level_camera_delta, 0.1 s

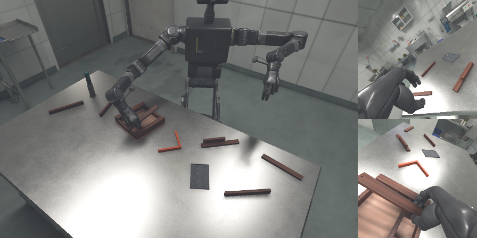R -251 980 1024, 3 95 31, 69 21 -69, 21, tips 14 29 124, 23 65 125, 6 66 125, -10 43 56, -22 42 51. L 462 783 1026, -8 95 -30, 26 31 91, 36, tips 15 -22 125, 24 -72 125, 7 -73 125, -10 -40 66, -21 -39 60. Base. Camera 1059, 0 68 73, 100 -1 0

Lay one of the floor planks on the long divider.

R499502498500500500486t503529489i498484495m500487494r500500500l501500500 L500500500t500500500i500500500r500499499l500500500 B500500500
